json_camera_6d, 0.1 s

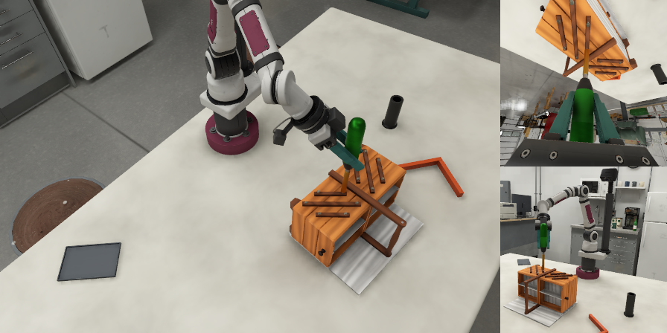R 222 -19 811, 70 50 51, 10 -78 62, 33. Camera 921, -6 -63 -78
{"arm": {"position": [0.222, -0.019, 0.811], "rotation": [-0.703, 0.385, 0.598, 0.102, -0.777, 0.621], "gripper": 0.033}}

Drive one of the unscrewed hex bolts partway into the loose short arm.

{"arm": {"position": [0.222, -0.020, 0.811], "rotation": [-0.702, 0.384, 0.600, 0.102, -0.779, 0.618], "gripper": 0.000}}
